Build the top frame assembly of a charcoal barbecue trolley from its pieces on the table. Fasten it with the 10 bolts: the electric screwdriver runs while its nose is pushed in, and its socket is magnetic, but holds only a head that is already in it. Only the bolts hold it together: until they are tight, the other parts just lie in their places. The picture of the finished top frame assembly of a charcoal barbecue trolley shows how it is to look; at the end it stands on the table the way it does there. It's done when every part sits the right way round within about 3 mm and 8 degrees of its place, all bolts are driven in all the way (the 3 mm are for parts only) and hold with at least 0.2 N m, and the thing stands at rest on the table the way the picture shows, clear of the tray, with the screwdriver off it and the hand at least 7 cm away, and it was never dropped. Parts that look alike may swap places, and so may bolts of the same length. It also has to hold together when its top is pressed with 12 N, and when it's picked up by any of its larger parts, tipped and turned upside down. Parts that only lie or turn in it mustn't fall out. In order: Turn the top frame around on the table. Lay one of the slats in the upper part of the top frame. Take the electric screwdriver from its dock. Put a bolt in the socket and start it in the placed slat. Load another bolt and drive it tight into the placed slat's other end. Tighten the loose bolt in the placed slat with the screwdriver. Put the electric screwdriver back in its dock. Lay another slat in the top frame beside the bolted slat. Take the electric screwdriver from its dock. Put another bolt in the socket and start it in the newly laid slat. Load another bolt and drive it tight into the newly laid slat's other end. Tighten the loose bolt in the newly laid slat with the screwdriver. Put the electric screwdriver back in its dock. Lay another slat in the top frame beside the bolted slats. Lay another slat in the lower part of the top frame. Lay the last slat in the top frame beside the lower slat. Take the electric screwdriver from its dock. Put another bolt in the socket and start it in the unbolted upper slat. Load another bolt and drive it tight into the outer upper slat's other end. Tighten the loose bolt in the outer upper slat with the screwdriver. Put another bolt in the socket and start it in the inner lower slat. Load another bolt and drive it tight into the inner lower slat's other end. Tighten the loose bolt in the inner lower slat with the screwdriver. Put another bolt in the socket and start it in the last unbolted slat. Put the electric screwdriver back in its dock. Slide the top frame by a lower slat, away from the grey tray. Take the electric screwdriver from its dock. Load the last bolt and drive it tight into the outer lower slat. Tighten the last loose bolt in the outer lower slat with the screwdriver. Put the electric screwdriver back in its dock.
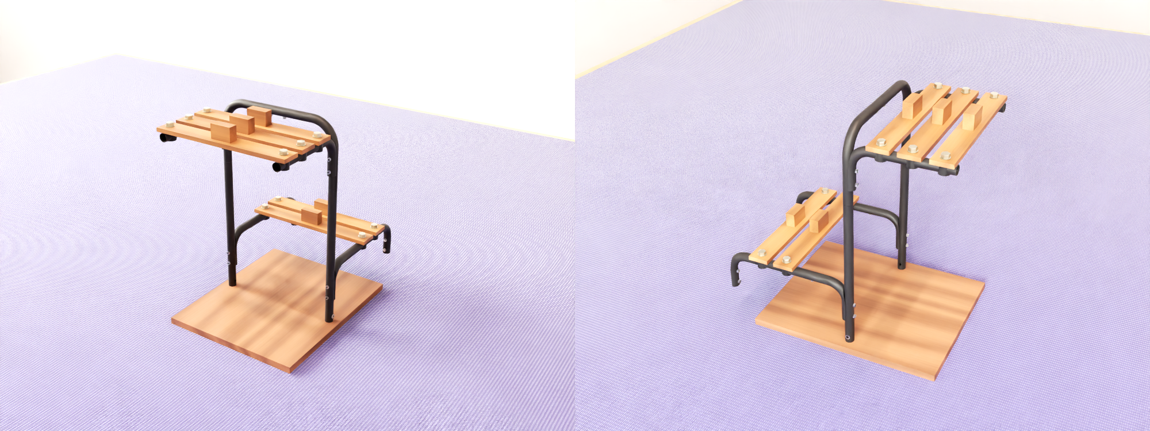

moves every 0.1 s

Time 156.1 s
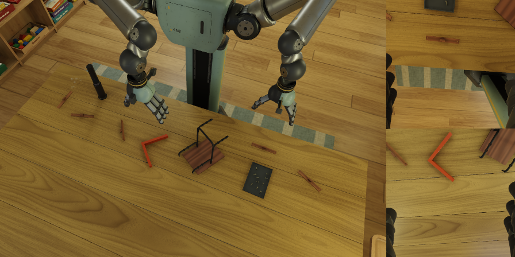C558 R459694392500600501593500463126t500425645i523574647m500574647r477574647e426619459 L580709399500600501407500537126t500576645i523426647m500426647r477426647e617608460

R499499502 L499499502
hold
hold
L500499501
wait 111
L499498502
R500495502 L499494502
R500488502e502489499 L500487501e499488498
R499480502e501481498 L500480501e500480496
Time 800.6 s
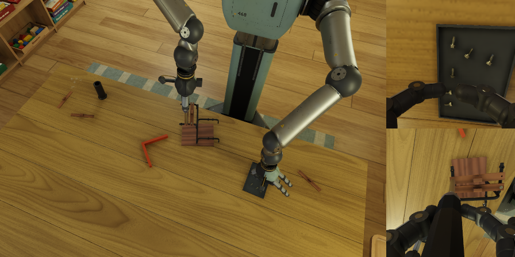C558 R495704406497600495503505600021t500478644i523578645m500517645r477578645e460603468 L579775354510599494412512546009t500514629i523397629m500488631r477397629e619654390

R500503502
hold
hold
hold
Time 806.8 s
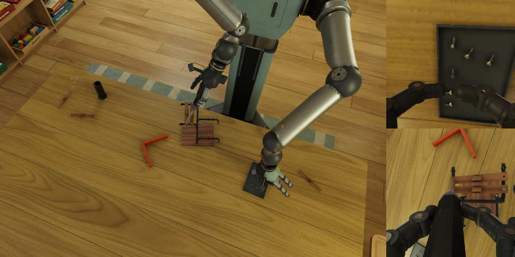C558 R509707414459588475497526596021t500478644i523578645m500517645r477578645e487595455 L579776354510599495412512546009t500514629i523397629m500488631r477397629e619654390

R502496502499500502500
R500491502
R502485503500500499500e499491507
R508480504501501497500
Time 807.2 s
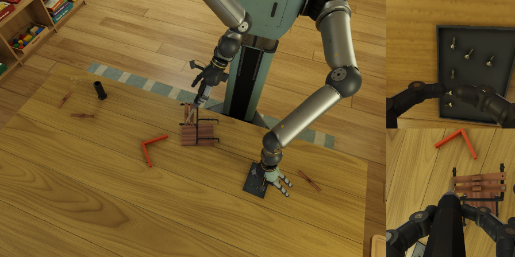C558 R509702414459588475497526597021t500478644i523578645m500517645r477578645e490591456 L579775353510599495412512546009t500514629i523397629m500488631r477397629e619654390

R518476505502502494500
R528476506504503490500
R536478508505504488500
R543482509505506486500e500497503
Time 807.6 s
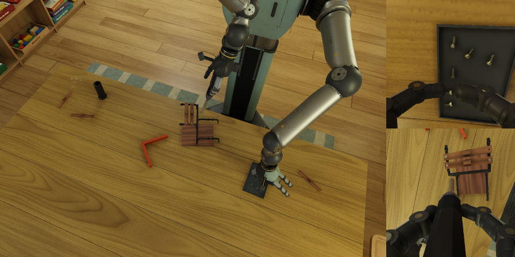C558 R523693417472594482506520598021t500478644i523578645m500517645r477578645e488587461 L579775354510599494412512546009t500514629i523397629m500488631r477397629e619654390

R547486509506506485500
R547489509507506485500
R544490509507506486500
R536492508506505488500
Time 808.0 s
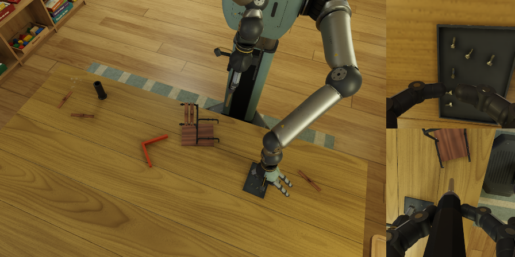C558 R542689420491599493517508598021t500478644i523578645m500517645r477578645e489588460 L579776354510599495412512546009t500514629i523397629m500488631r477397629e619654390

R526495507504503491500
R514499505502502495500
R505501503
R501501502
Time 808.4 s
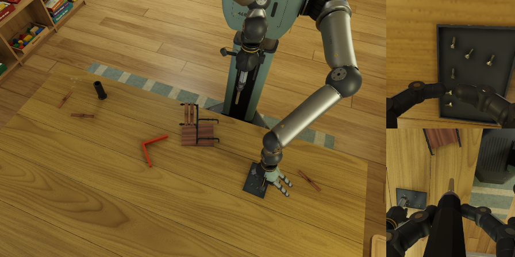C558 R548689421497600496521504598021t500478644i523578645m500517645r477578645e488591458 L579776354510599495412512546009t500514629i523397629m500488631r477397629e619654390

hold
hold
R499499502
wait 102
L500500501
L499504500
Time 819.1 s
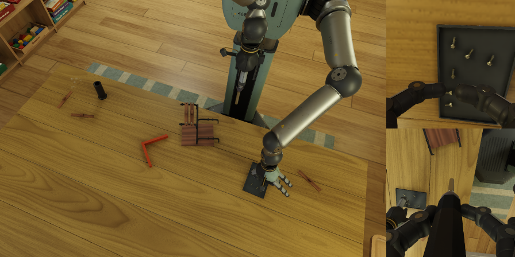C558 R548689422497600496520504598021t500478644i523578645m500517645r477578645e488591458 L579776353510599494412512546009t500514629i523397629m500488631r477397629e619655390

L499509500
L499512499
L499512499
L499509501e497514503
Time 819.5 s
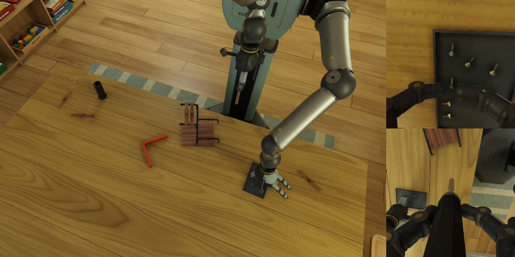C558 R548689422497600496520504598021t500478644i523578645m500517645r477578645e488591458 L579781353510599495412512546009t500514629i523397629m500488631r477397629e616659391

L501506501
L502503501e501510502
L500501501
hold
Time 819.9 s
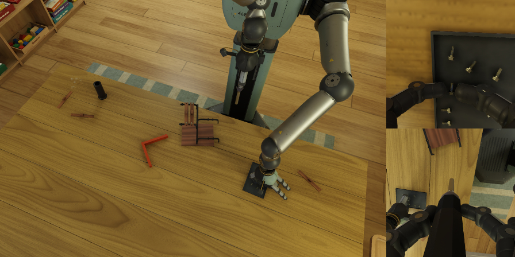C558 R548689422497600496520504598021t500478644i523578645m500517645r477578645e488591458 L579783353510599495412512546009t500514628i523397629m500488631r477397629e617662391

hold
hold
Lt500501501
hold
hold
hold
Lt500501501
hold
hold
hold
Lt500501502
hold
hold
hold
hold
hold
hold
hold
Lt500502501
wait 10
L500502502
hold
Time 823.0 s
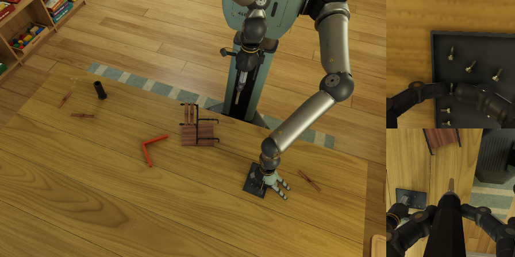C558 R548689422497600496520504598021t500478644i523578645m500517645r477578645e488591457 L579783353510599494412512546008t500514629i523397629m500488631r477397629e617662391

L500503501
Lt500503501
Lt500503502
L501503501
Lt500503503
Lm500499501
Lt500504504
hold
Lm500498501
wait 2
Lt500505505
Lt500502503m500500501
Lt500501501i500501501m500501499r500501501
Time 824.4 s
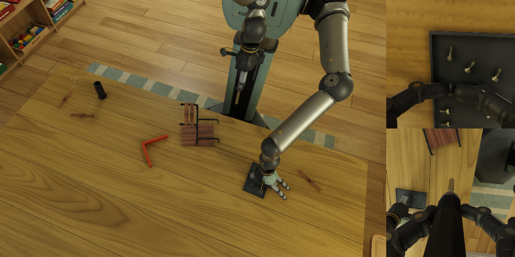C558 R548689422497600496520504598021t500478644i523578645m500517645r477578645e488591457 L579783353510599495412511546008t500513628i523397629m500488630r477397629e617663391

L501504501t500499500i500504504m500505498r500505504
Lt500498500i500506505r500506505
L502504500i500506505r500506505
L502504500t500499501i500506505m500503499r500506505
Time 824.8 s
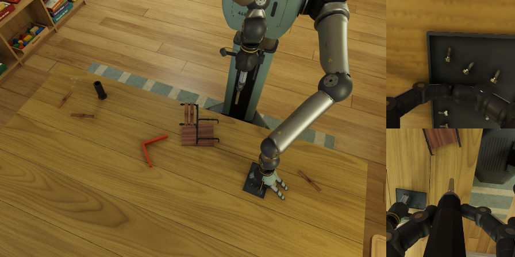C558 R548689422497600496520504598021t500478644i523578645m500517645r477578645e488591457 L578784353510599495412511546001t500511626i523403634m500492629r477404634e617663391

Rt500519492 L502505501t500499501i500506505r500506505
L500499501500500500500i500507505m500502499r500507505
Lt500499502i500504503r500507504
Li500502501m500502499r500504503
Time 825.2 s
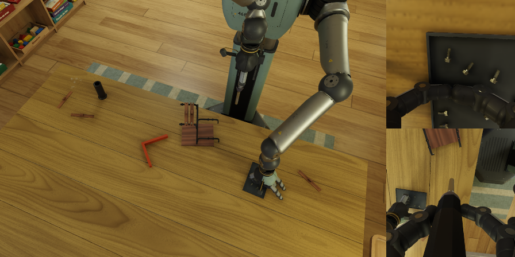C558 R548689421497600496520504598021t500478644i523578645m500517645r477578645e488591457 L578784353509599495412511546000t500510626i523409639m500494628r477412640e617663391

Lt500499501i500502501m500502500r500505503
Lt500499501r500504502
Li500504502m500503499r500501500
L501500501t500498500i500504502r500501500
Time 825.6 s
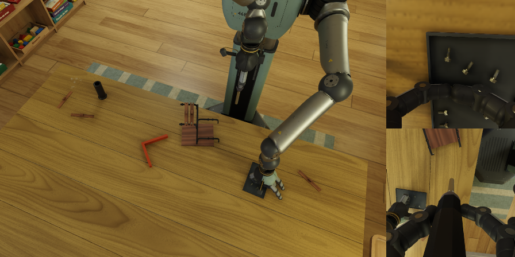C558 R548689422497600496520504598021t500478644i523578645m500517645r477578645e488591457 L578784353510599495412511546000t500509627i523413641m500494629r477415642e617663391

Li500504502r500503502
Li500504502r500504502
Li500504502
L502503501500500499500i500504502r500502501
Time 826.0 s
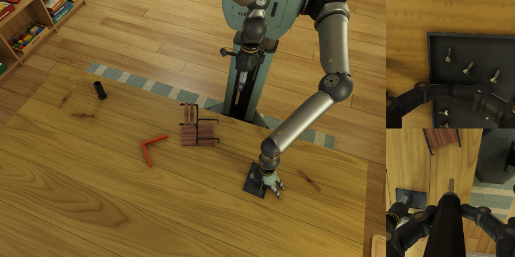C558 R548689422497600496520504598021t500478644i523578645m500517645r477578645e488591457 L578784353510599495412511546000t500509627i523417643m500494629r477417643e617663391

L503505502499500499500r500503501
L504505502499500499500m500504498
hold
hold
hold
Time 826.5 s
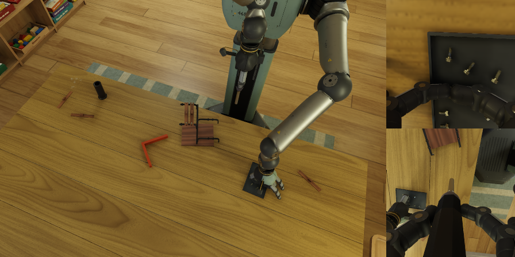C558 R548689422497600496520504598021t500478644i523578645m500517645r477578645e488591457 L579784353511599494412512546000t500509626i523418643m500493629r477418643e616663391

hold
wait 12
L503504502
L503501502
L503497502r500502501
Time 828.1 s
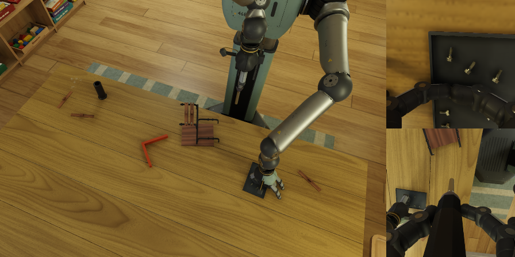C558 R548689422497600496520504598021t500478644i523578645m500517645r477578645e488591457 L579784353511599494412513546000t500509627i523418643m500494629r477418643e616663391

L502491501500498500500i500502501
L501485501500495501500
L500482502499489501500t500498500
L500484502499483502500
